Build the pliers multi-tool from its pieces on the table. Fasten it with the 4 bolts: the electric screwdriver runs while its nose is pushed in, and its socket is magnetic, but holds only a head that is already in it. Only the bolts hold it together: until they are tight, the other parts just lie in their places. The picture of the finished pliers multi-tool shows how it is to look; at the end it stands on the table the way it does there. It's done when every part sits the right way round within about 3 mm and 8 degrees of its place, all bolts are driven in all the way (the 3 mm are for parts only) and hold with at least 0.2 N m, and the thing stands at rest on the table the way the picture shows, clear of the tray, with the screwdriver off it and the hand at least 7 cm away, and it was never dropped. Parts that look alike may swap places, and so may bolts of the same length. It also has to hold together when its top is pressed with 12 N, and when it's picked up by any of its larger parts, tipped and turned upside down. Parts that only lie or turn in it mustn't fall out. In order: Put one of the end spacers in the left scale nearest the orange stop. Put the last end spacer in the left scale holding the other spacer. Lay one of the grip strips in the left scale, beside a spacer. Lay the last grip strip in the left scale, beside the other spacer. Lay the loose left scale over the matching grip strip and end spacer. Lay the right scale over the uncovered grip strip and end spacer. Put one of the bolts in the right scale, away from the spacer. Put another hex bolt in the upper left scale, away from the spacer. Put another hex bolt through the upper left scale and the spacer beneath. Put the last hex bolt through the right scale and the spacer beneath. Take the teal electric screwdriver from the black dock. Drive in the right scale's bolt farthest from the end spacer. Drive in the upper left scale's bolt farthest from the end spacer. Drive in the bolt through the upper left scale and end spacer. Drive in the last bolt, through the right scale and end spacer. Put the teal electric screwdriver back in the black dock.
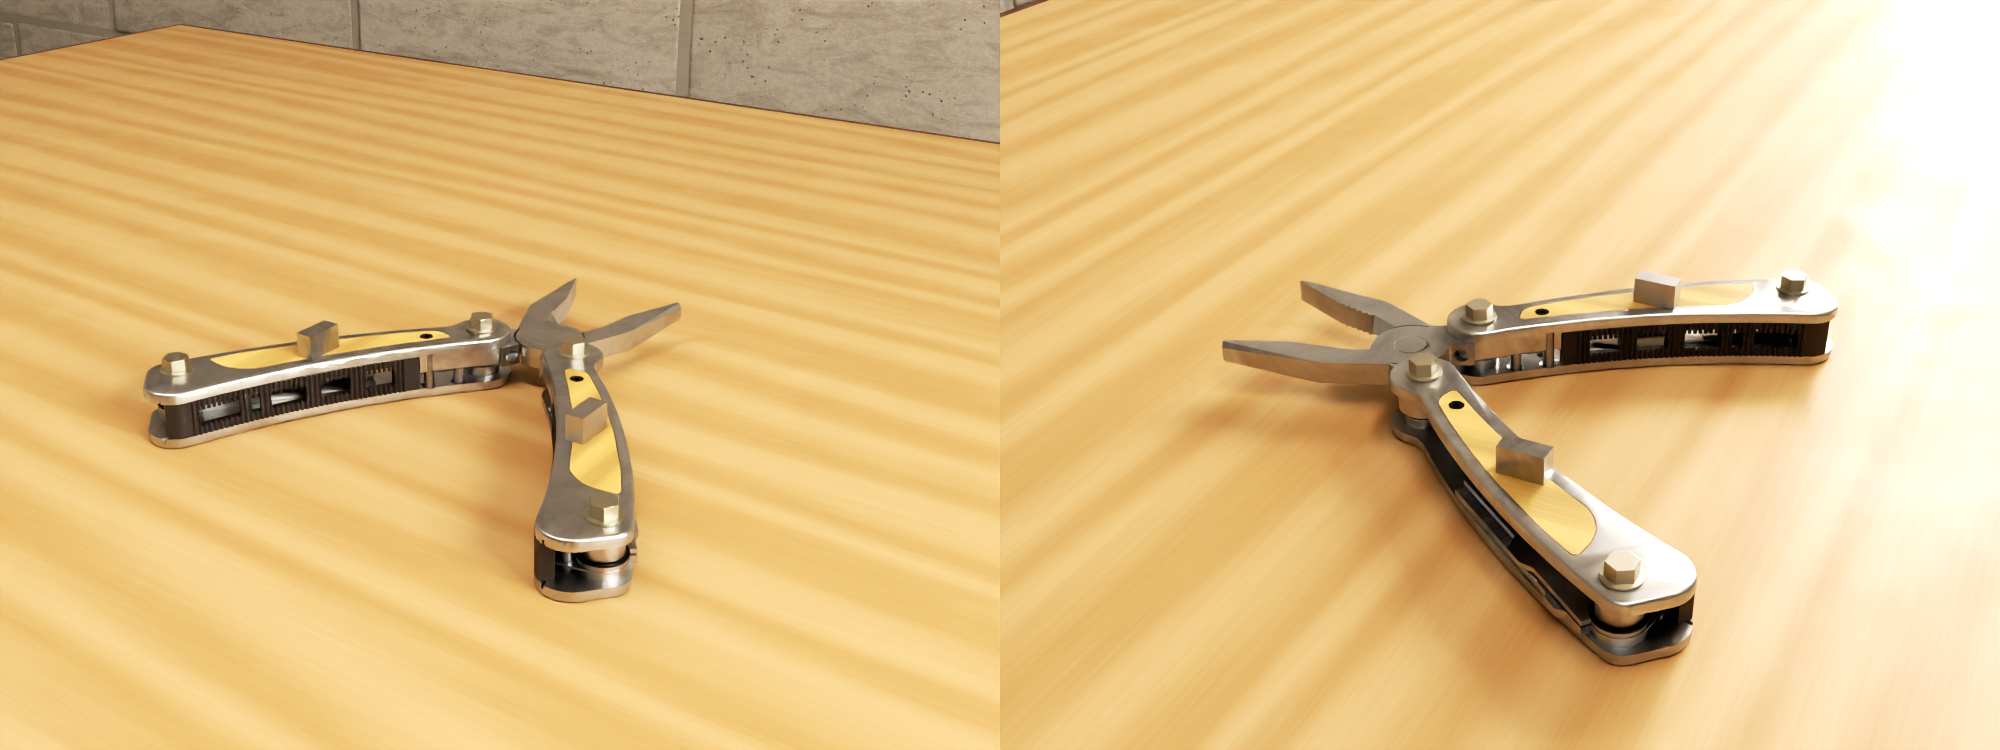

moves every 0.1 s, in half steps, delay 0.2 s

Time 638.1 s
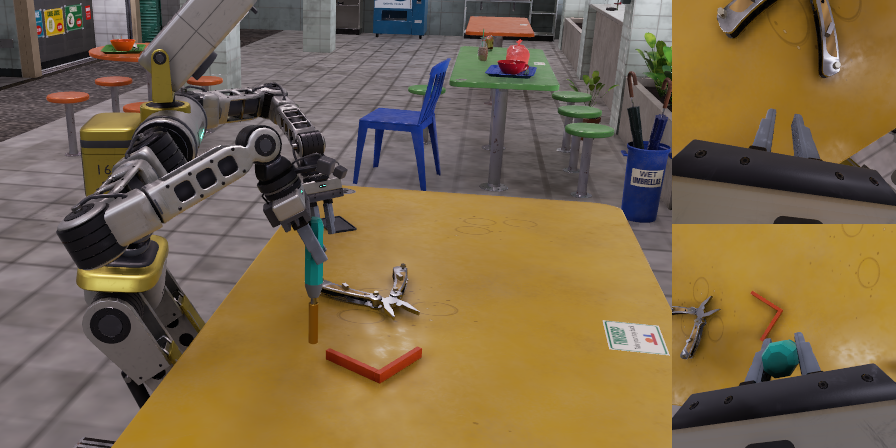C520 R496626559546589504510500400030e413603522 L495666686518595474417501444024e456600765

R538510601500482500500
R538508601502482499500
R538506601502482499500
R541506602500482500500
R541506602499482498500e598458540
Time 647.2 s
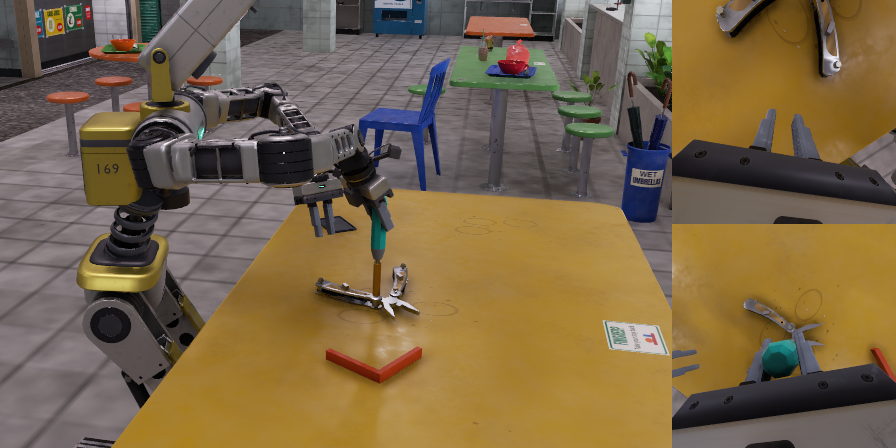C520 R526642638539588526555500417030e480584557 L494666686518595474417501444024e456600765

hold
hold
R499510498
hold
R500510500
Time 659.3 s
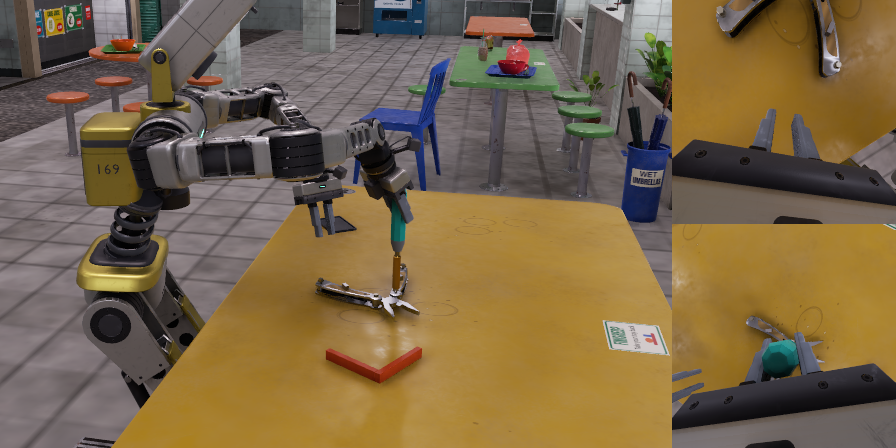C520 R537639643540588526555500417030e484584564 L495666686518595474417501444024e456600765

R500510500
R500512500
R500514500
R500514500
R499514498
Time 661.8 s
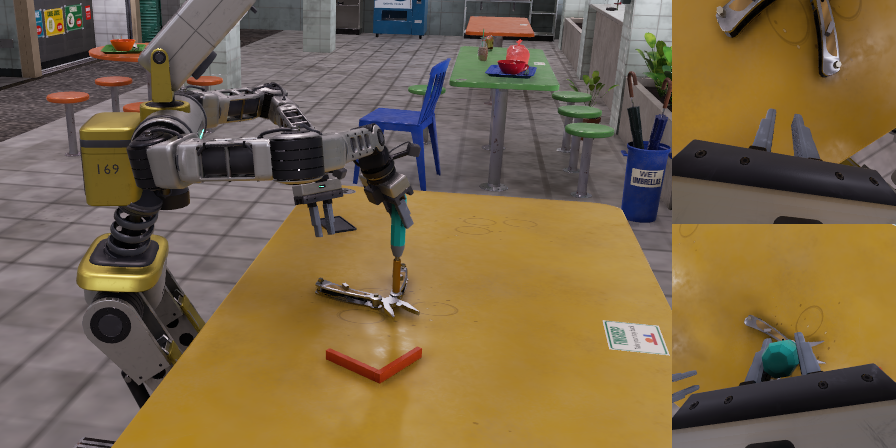C520 R537642643540588526555500417030e484585564 L494666686518595474417501444024e456600765

hold
R500510500
hold
R500510500
hold
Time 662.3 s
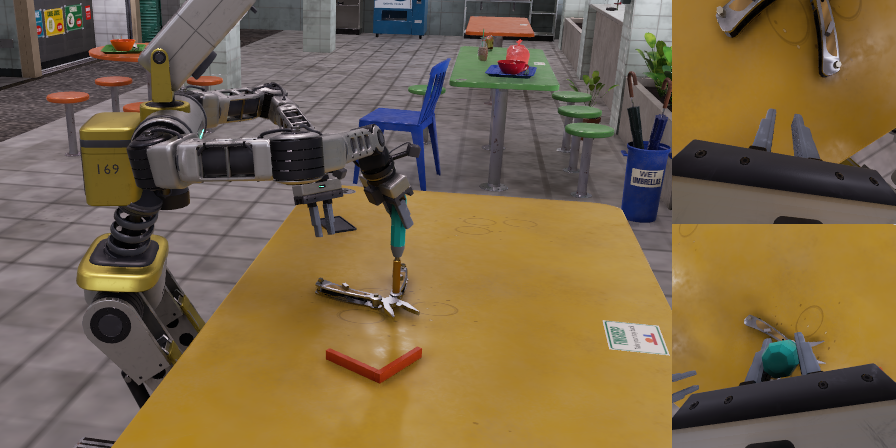C520 R537642643540588526555500417030e484585564 L494666686518595474417501444024e456600765

R500510500
hold
R500510500
hold
R500510500
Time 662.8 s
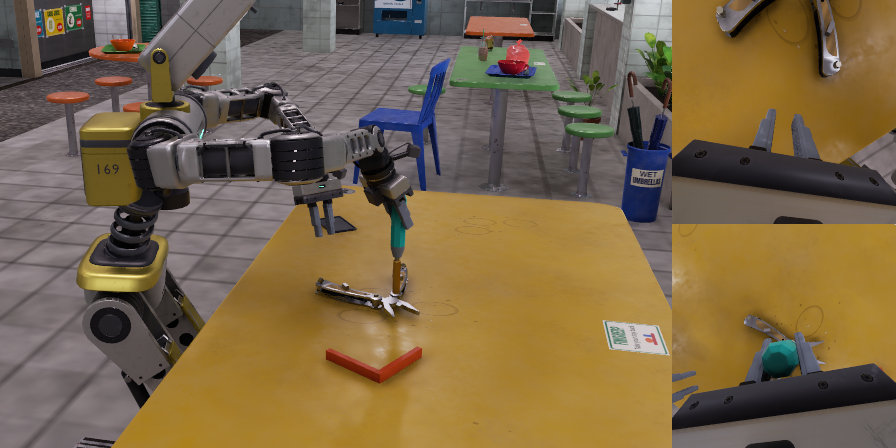C520 R537642643540588526555500417030e484586564 L494666686518595474417501444024e456600765

hold
R500510500
hold
hold
R500510500
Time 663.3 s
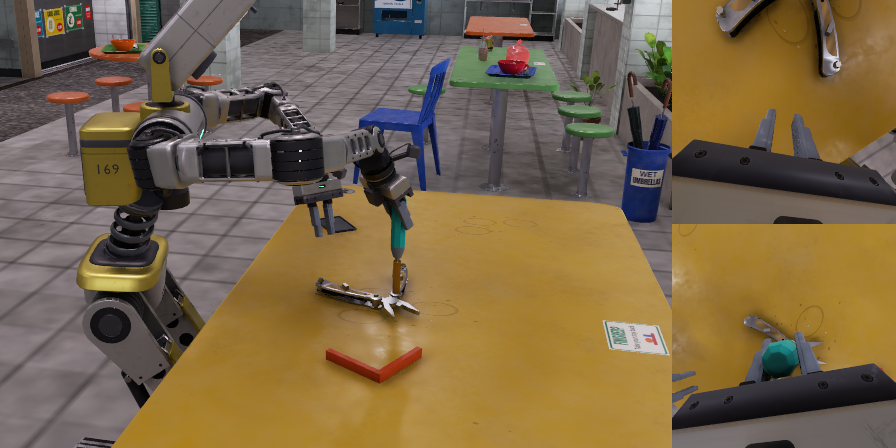C520 R537643643540588526555500417030e484586564 L494666686518595474417501444024e456600765

hold
R500512500
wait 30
L500500500500500500504
R500508500 L506502494497500499500
R500504500 L512504485493502497512
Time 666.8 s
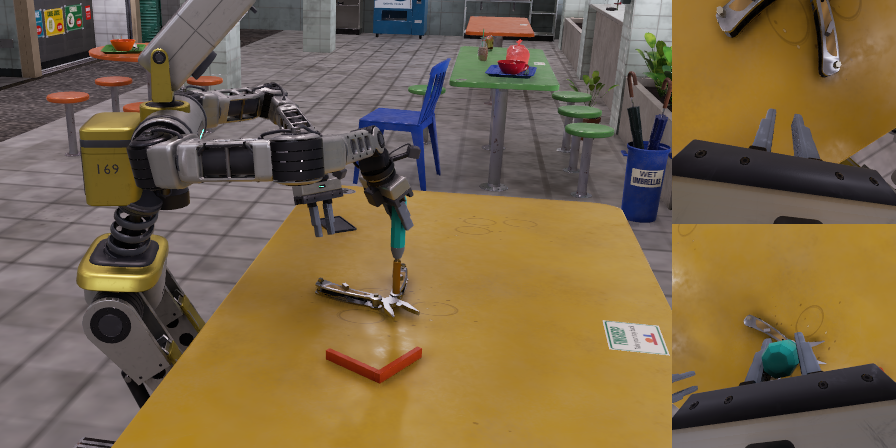C520 R537643643540588526555500417030e484586564 L494666686518595474417501444024e456600765

R500496500 L525506468486504492500
R500490500e498488501 L540508447477506486516
R501484506501498502500 L555510430468508482500
R503474519500496500500 L564510417461508480517
R507466545502490499500 L568510412457508477500
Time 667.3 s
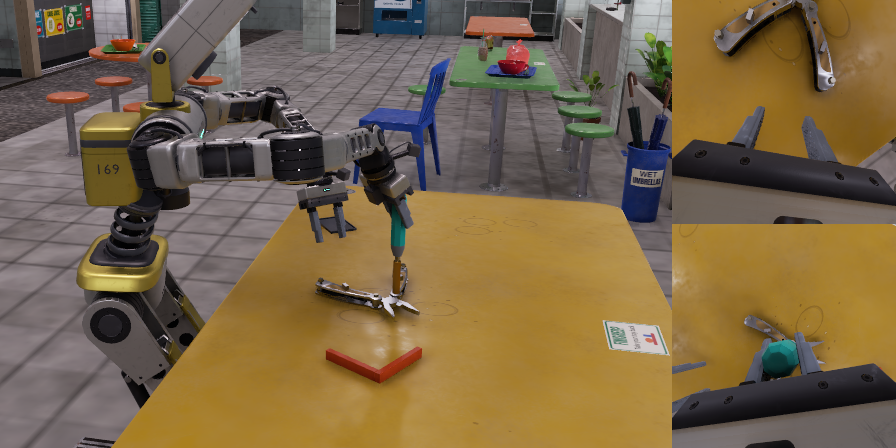C520 R537642643540588526555500417030e484584564 L501667677524589461415500447056e458605762

R511470571502484499500 L568508410457510477514
R516478589500480500500 L564510415460510478500
R517484603500478500500 L559508421463508478505
R518492600500478500500 L548512437469506481500
R518496588502480499500 L535516454477504486500e515526464
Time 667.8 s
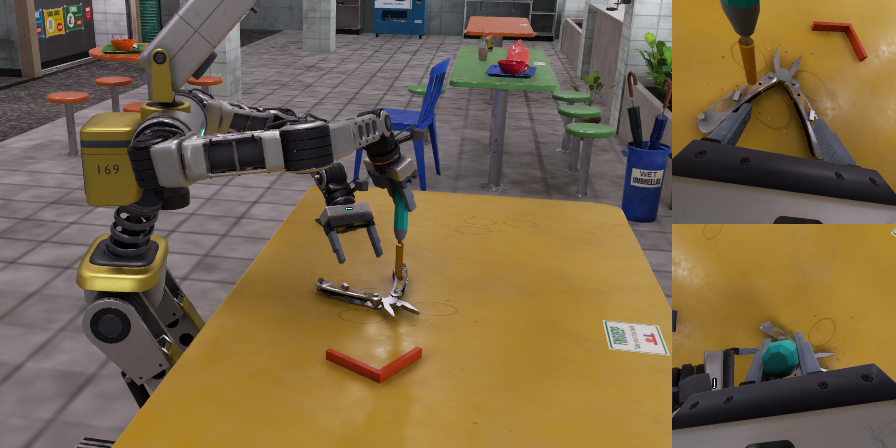C520 R540635662535588532567500426030e489583580 L520670652534561429410499456092e465618751

R513504565502484499500 L519522474486502492500
R507508541502490499500 L508526490
R503512519 L503528498499500498500
R503510505 L501526502
R500508500 L500520500
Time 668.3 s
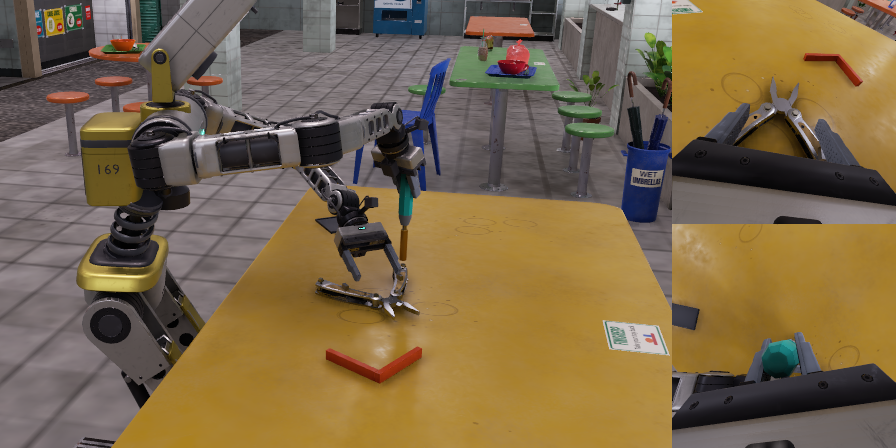C520 R543636678531588536576501435030e491587595 L525675646536550422409499458092e466625745

L500514500
L500510500
L500508500
L500508500
hold
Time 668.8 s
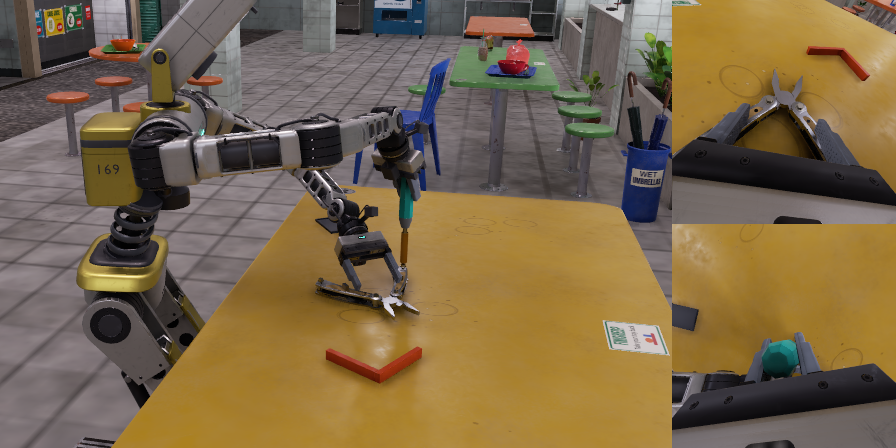C520 R543638678531588536576500435030e491587595 L525680646537550422409500458092e466627744

L500504500
hold
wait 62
R499500498
R501500497
R501502497
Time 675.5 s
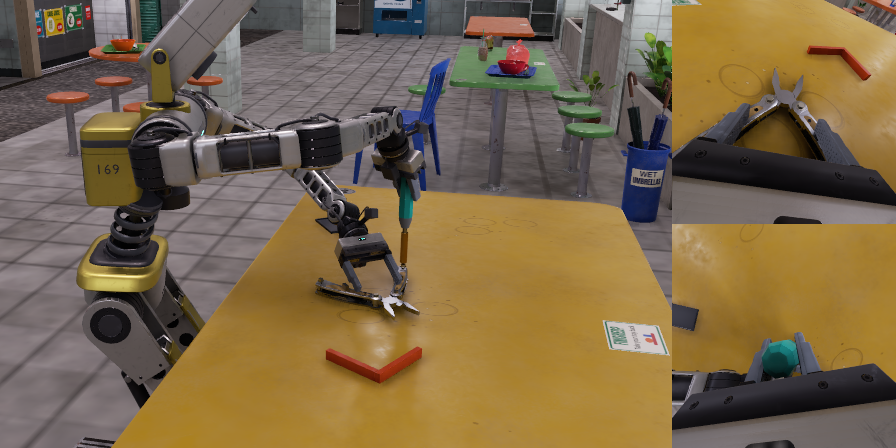C520 R543638678531588536576500435030e491587595 L525680645537550421409500458092e465628744

R499502498
R499504498
R500504500
R500504500
R500506500
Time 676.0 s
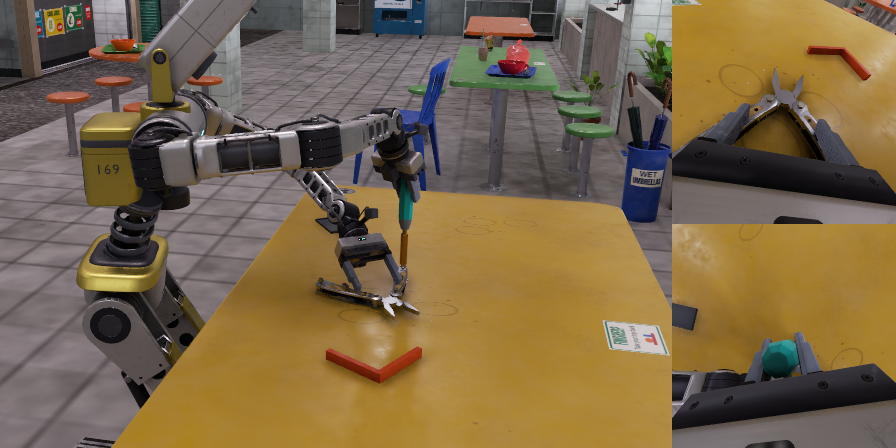C520 R543639678531588536576501435030e491588594 L525680645537550421409500458092e465628744

R500510500
R502512499
R500514500
R500514500
R502514499
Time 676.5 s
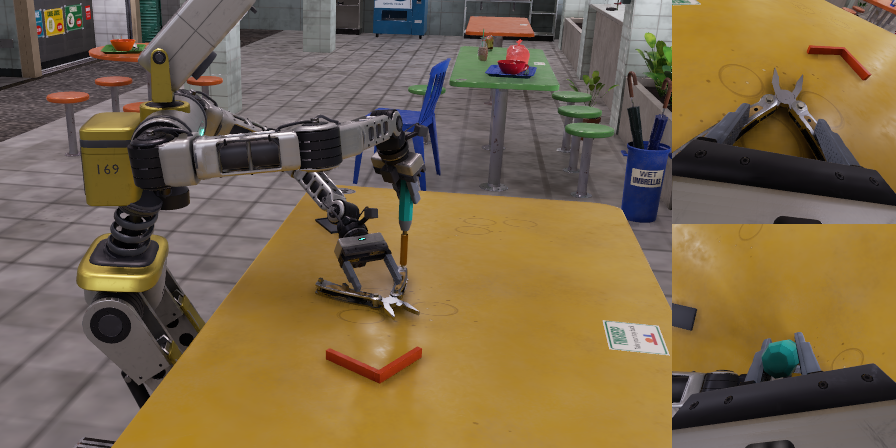C520 R543640678531588537576501435030e492588594 L525680645537550421409500458092e465628744

R500508500
R500510500
hold
hold
hold
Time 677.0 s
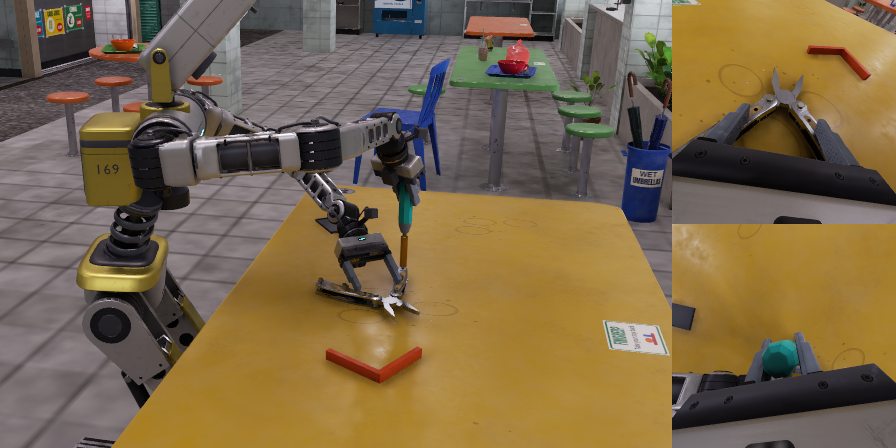C520 R543641678531588536576500435030e492589594 L525680645537550421409500458092e465628744

hold
hold
R500510500
hold
hold
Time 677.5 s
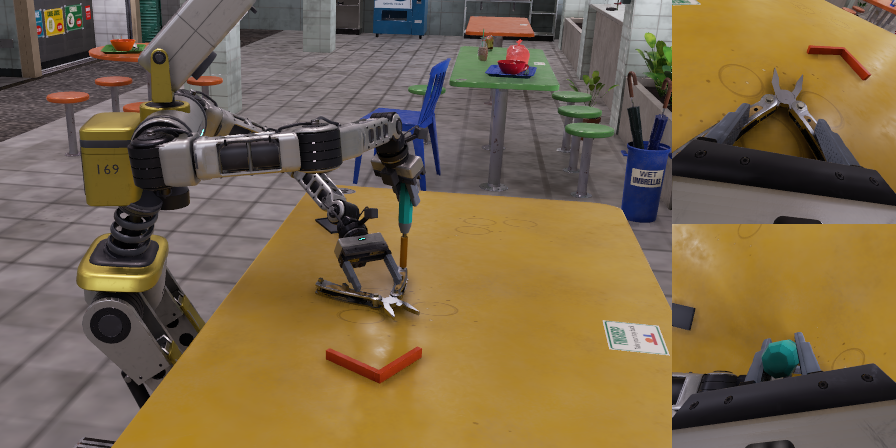C520 R543641678531588536576500435030e492589594 L525680645537550421409500458092e465628744

hold
R502510499
hold
hold
R500510500
